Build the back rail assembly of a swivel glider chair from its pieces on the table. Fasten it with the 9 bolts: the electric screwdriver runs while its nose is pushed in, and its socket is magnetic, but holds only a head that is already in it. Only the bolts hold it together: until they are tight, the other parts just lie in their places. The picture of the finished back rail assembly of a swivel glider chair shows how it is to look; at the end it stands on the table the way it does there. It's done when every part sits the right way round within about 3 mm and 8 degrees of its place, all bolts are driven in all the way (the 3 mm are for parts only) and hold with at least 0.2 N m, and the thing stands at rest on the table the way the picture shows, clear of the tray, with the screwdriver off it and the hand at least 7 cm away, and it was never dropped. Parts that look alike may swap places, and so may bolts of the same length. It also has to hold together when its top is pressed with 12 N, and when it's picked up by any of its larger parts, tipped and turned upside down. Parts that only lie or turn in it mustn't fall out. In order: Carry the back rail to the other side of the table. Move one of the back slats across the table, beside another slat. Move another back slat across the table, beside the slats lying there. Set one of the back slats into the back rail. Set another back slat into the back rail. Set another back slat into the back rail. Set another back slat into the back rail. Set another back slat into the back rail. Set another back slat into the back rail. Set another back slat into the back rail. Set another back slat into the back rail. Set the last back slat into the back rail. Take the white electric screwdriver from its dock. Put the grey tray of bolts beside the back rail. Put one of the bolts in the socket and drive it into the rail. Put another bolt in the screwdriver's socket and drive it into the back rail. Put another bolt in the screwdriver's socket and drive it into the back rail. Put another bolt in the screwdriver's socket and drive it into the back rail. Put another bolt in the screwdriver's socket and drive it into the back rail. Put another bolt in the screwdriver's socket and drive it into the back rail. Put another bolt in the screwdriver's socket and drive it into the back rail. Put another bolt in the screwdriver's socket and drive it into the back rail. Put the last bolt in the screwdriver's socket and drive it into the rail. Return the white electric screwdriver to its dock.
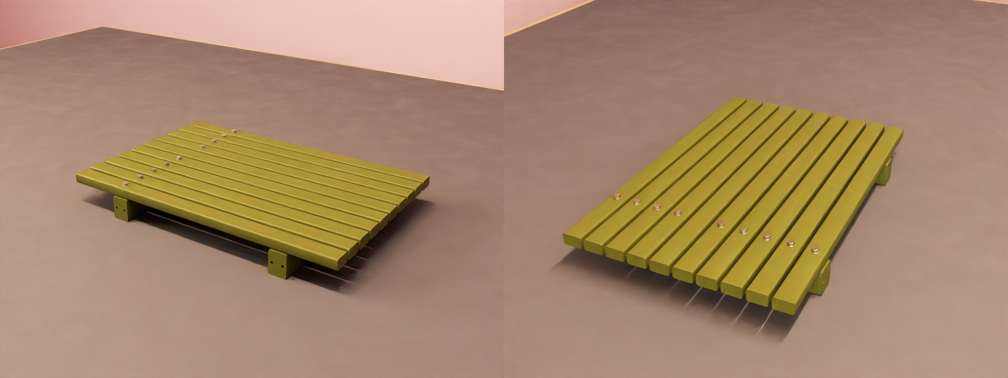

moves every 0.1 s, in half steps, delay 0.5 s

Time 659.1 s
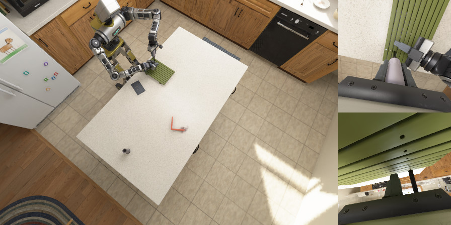C573 R478833491559558557431500572000e378805435 L469802496500600500441500419034e477753568

hold
hold
hold
hold
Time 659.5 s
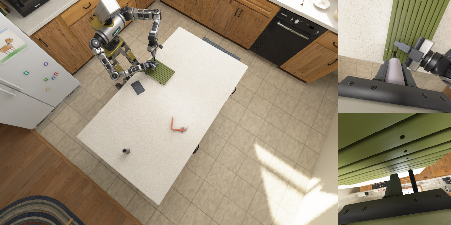C573 R478833491559558557431500572000e378805435 L469803496500600500441500419034e477753568

L500508500
hold
L500510500
hold
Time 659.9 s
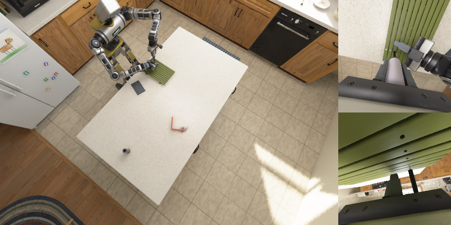C573 R478833491559558557431500572000e378805435 L469803496500600500441500419034e477753568

hold
hold
hold
hold
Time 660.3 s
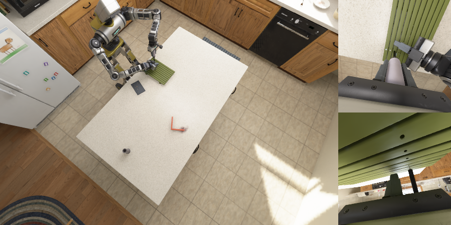C573 R478833491559558557431500572000e378805435 L469803496500600500441500419034e477753568

hold
hold
L500510500
hold
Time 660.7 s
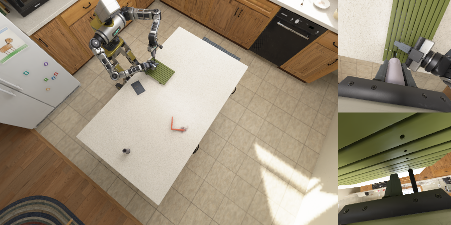C573 R478833491559558557431500572000e378805435 L469803496500600500441500419034e477753568

L500510500
hold
L500510500
hold
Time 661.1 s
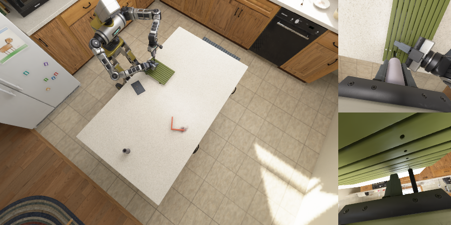C573 R478833491559558557431500572000e378805435 L469803496500600500441500419034e477753568

L500510500
hold
L500510500
hold
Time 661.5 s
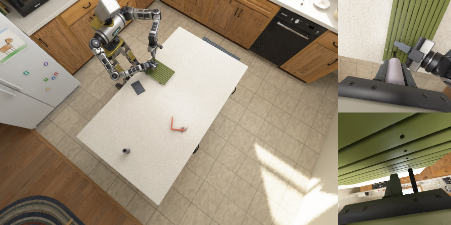C573 R478833491559558557431500572000e378805435 L469803496500600500441500419034e477754568

L500510500
hold
L500510500
hold
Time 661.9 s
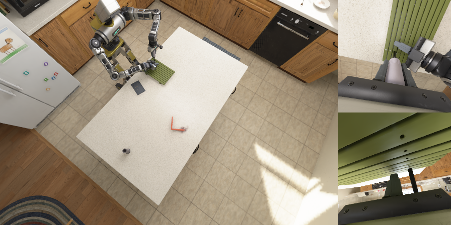C573 R478833491559558557431500572000e378805435 L469804496500600500441500419034e477754567

hold
L500510500
hold
hold
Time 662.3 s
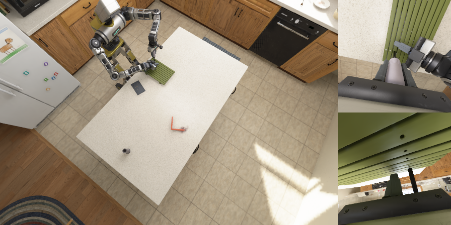C573 R478833491559558557431500572000e378805435 L469804496500600500441500419034e477754568

L500510500
hold
hold
L500510500
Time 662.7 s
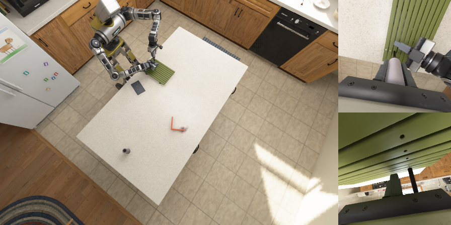C573 R478833491559558557431500572000e378805435 L469804496500600500441500419034e477754568

hold
hold
hold
hold
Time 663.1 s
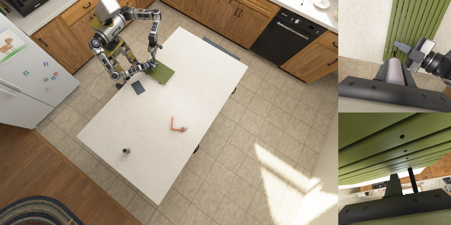C573 R478833491559558557431500572000e378805435 L469804496500600500441500419034e477754568

hold
Le493626482
Re500500500
Le494566494
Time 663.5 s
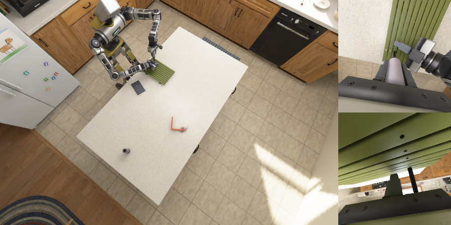C573 R478833491559558557431500572000e378805435 L469804496500600500441500419034e477754568

L501510501
R500506500
R501506499
R500510500 L500506500
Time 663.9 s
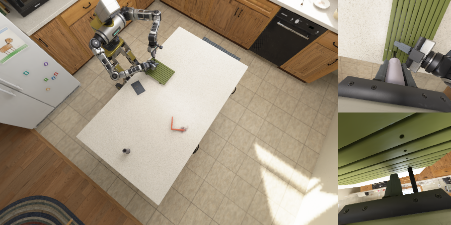C573 R478832491559558557431500572000e378806435 L469804496501600500440501420034e477761566

R500510500 L500502500
L500498500e501486504
R500504500 L500494500
L501490501e501480504
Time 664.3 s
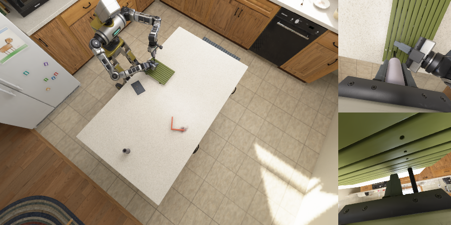C573 R478833491559558557431500572000e378806435 L469804496500600500441500419034e476769565

Re500504500 L501484499e503474503
L501480499
hold
L500494500
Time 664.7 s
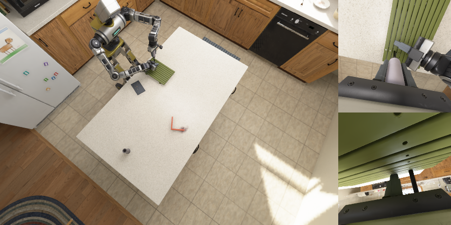C573 R478834491559557557431500572000e378805436 L469803496500600500441500419034e476767565

hold
hold
hold
hold
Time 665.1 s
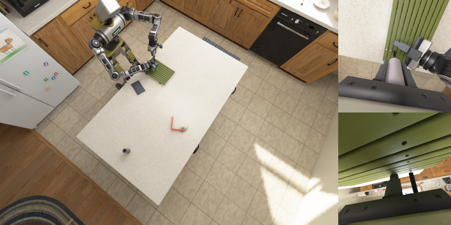C573 R478834491559557557431500572000e378806436 L469801496500600500441500419034e476764566

L500496500
R500500500 L500490500e501484501
R496490496500500500514 L501478499e501472501
R483468483500500500510 L500462500e500460500
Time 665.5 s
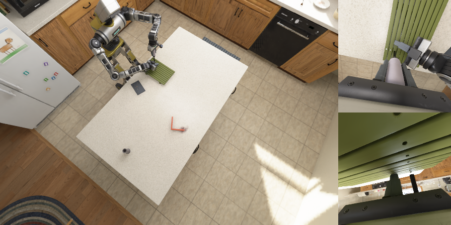C573 R478834491559557557431500572000e378806436 L469801496500600500441500419034e476763566

R472452471496496499500e478476469 L497450497e499448499
R462454461486486494500 L497446491e494440494
R460468453472474488500 L500442486e490444487
R461478449455458480500 L503438483e488440484
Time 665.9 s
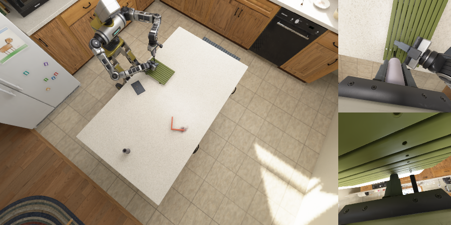C573 R478834491559557557431500572003e378806435 L469799496500600500441500419034e477760566

R463498447444446477500 L503444483
R464504446440444475500 L502450482e488464481
R463504447440442475500 L500460483e488464484
R463502447444436477500 L500468486500502500500
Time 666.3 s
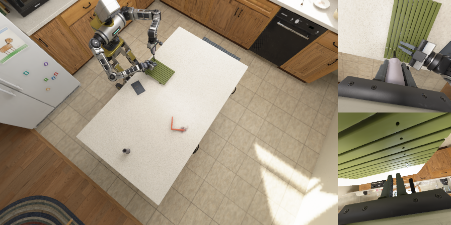C573 R472825484557560556426507567010e372800427 L469789495500600500441500419034e475748564

R463502447448432481500 L500478489e489478491
R458504446449430482500
R456504446451430484500
R460506444452428485500
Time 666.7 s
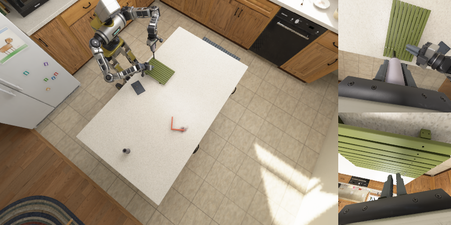C573 R464824472548573549413542524010e369792421 L470777491500600500441500419034e473739560

R463508444454426487500 L500498500
R463508444458424491500
R461510446462422495500e493474490
R463512444463420497500
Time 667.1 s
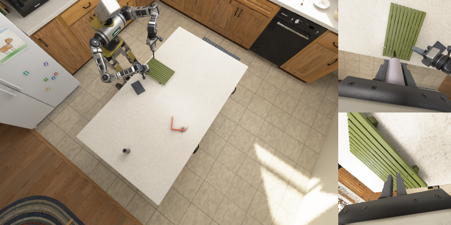C573 R456825462539582541421553468010e366788418 L470774489500600500440500420034e471737559

R463514444463420497500
R461516446466418500500
R460514444470418504500
R458516446474418508500
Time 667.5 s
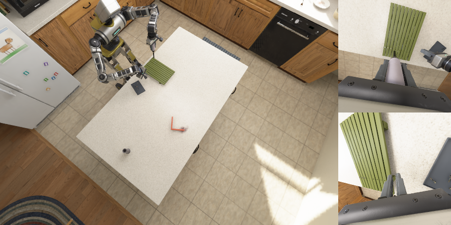C573 R447826449528591530460539417010e362783415 L470774489500600500440500420034e471737559

R460516447477418508500
R464516451480424508500e489484494
R469518460483436508500
R482526473489460505500
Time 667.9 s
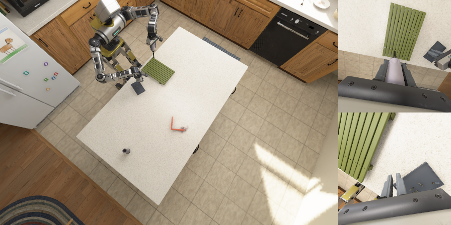C573 R438829435513598516525512404010e359778413 L470774489500600500440500420034e471736559

R492532486494482503500
R497532494497494500500
R500524500
R499512501
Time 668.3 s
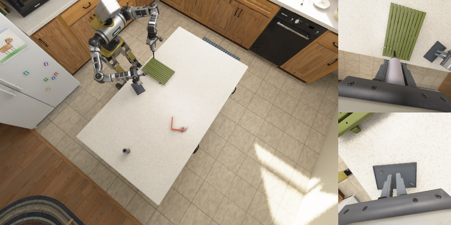C573 R430833424502600504574502433010e357775412 L470774489500600500440500420034e471736559

hold
R500500500
hold
hold
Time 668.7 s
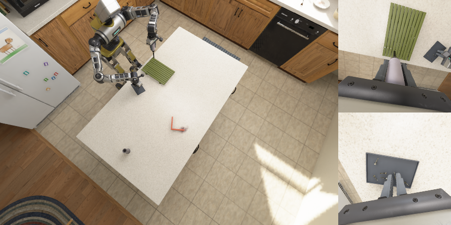C573 R428839421500600500583500444010e357777412 L470774489500600500440500420034e471736559

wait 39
R500502500
R500510500
R500518500500502500500
R499520499
R499514499
R501506499
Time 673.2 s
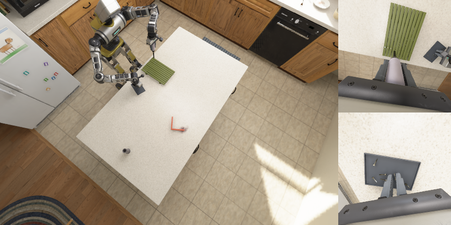C573 R428840421500600500583500444010e357778412 L470774489500600500440500420034e471736559

R500504500500500500490
hold
hold
hold
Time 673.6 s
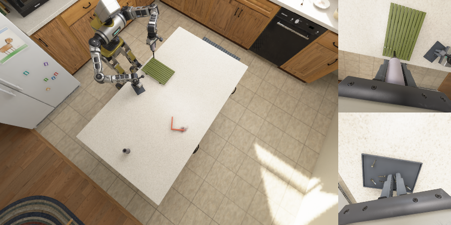C573 R428844421500600500582500443010e357779413 L470774489500600500440500420034e471736559

hold
hold
hold
hold
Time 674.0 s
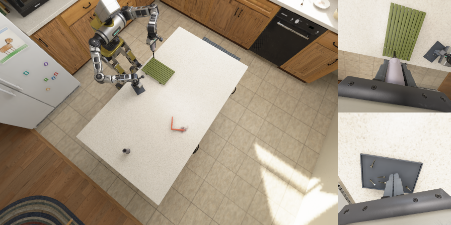C573 R428844421500600500582500443001e357779413 L470774489500600500440500420034e471736559

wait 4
R500490500
R501464501
R508448511507516496500
R518452530520546492500
R528464546530570488500
R530474554534578486500e487504498
R530480557536580488500
R530478557537580489500
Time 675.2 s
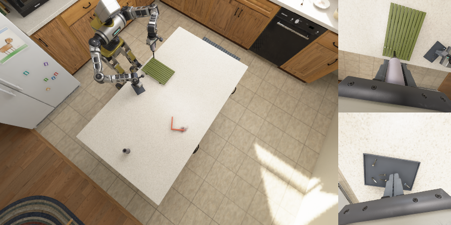C573 R429838422501600502579500439001e357777412 L470774489500600500440500420034e471736559

R529478556543578495500
R529482556550572499500
R529484556554570504500
R527482554555570505500
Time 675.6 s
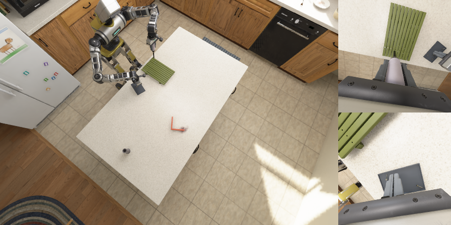C573 R435831433517596521535514407001e354778412 L470774489500600500440500420034e471737559

R526484553558568508500e484514504
R526488553561562511500
R527490554563558516500
R530490557568554518500
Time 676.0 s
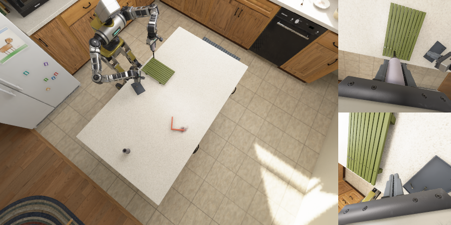C573 R440828444533587537489542410001e352781412 L470774489500600500440500420034e471737559

R530488557569550519500
R529486553570550521500
R529488553572544522500
R529492553575534525500
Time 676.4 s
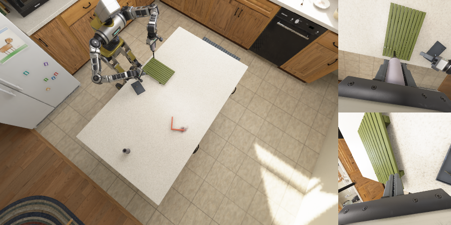C573 R447824458550568553444572460002e349787414 L470774489500600500440500420034e471736559

R529494550577528528500
R528494548580524528500
R528494548577522528500 L500506500
R529496547570520526500 L500520500500498500500
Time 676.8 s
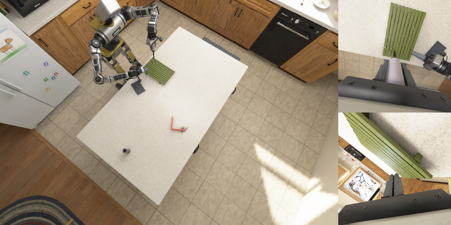C573 R454821470562546563428566523002e349794417 L470774489500600500440500420034e471736559

R531500540551516518500 L501528501
R532506533524508507500e529520524 L503524500
R531506526 L501514499
R525504523 L500504500
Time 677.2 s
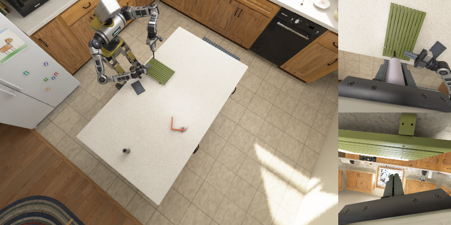C573 R459820479567523570426528561002e352803423 L470774489500600500440500420034e471736559

R515502516
hold
hold
R500500500
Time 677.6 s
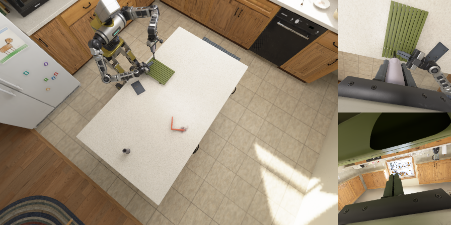C573 R466821488572509569431499572002e356811431 L470779489500600500441500419034e472739559

hold
hold
hold
hold
hold
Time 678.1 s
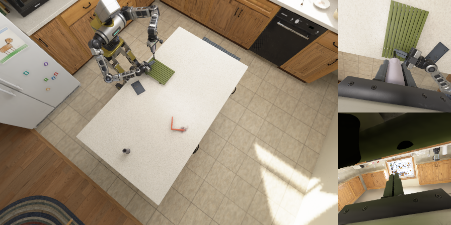C573 R469821490572509569431500572002e360811432 L470780489500600500441500419034e472739560

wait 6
L499504501
L496512504
L497518506
L499516504
L500512503
L500508500
L500506500
L500506500
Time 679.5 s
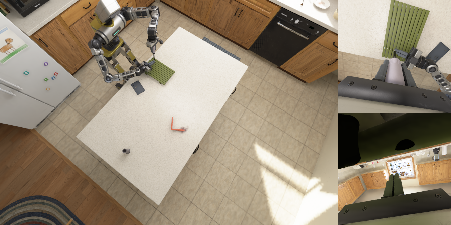C573 R469821490572509569431500572002e360811432 L469782490500600500441500419034e473741560

R500498500 L500506500
hold
hold
hold
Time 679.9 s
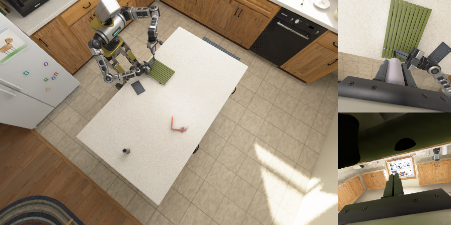C573 R469821490572509569431500572002e360811432 L470785490500600500441500419034e473742561

hold
hold
hold
hold
L500506500
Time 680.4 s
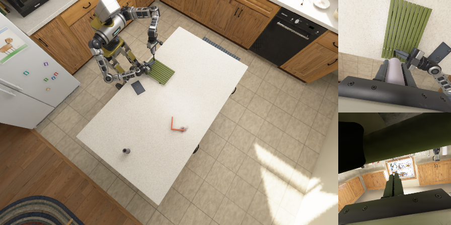C573 R469821490572510569431500572002e360811432 L470785490499600500441499419034e474742561

hold
L500506500
L500506500
L500508500
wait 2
L500508500
hold
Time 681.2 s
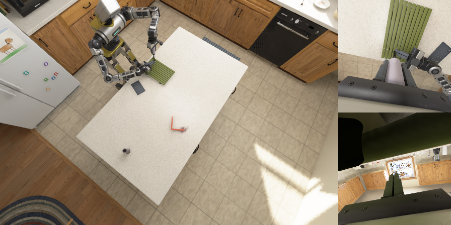C573 R469821490572510569431500572002e361811432 L470785490499600500441499419034e474742561

hold
R499496501
L500506500
L500508500
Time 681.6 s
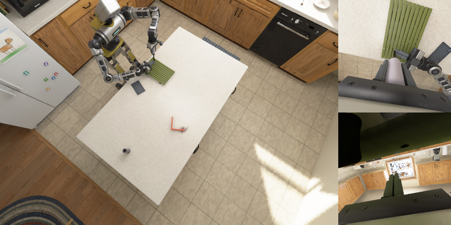C573 R469821490572510569431500572001e361811432 L469786490499600500441499419034e474743561

hold
hold
hold
hold
hold
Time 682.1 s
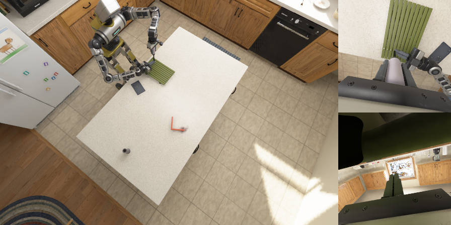C573 R469821490572510569431500572001e360811432 L469786490499600500441499419034e474743561

hold
Le510574487
hold
hold
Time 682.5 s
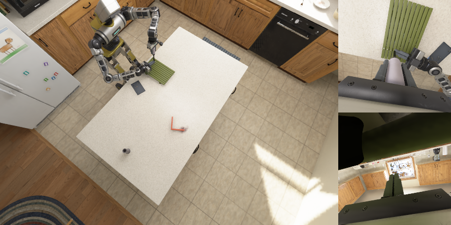C573 R469821490572510569431500572002e360811432 L469787490499600500441500419034e474743561

hold
L500502500
R500498500500500500514 L500498500e500490503
R500498500500500500511 L499498499
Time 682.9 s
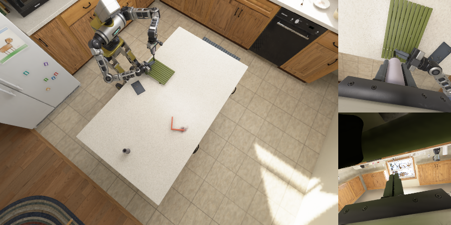C573 R469821490572510569431500572002e360811432 L469786490500600500441500419034e474749559

L499500499
hold
hold
hold
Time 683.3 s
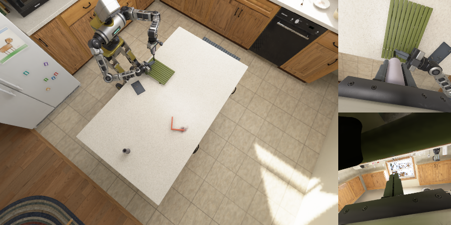C573 R469821490572510569431500572001e360811433 L469786490499600500441500419034e475752559

R499502499
R489504486499500501500
R478506471494500506500
R489512469481498518500
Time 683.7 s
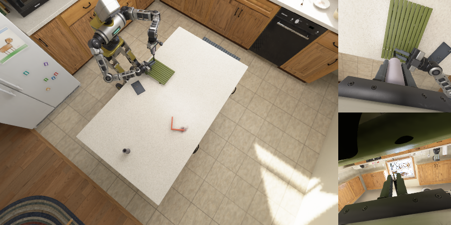C573 R469821490572510569431500572012e360810433 L469786490499600500441500419034e475751559

R513522473470498532500
R531526489466500536500 L496512504e503496509
R535526508467500535488 L487530507e504494516
R529524516473500529500 L489538505
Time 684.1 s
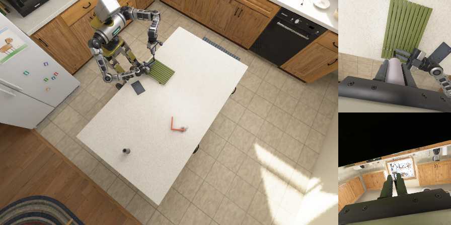C573 R468822488572511569431499572012e359810432 L469786490499600500441499419034e475751559

R521526510480502522500 L497538503
R514524506487502513500 L500530500
R507522502 L499522501
R501514501 L499510501
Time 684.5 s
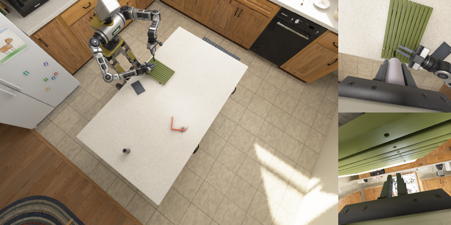C573 R471826485565541564430500572012e367793422 L469788490500600500441500419034e475750559

L500502500
R500500500
hold
hold
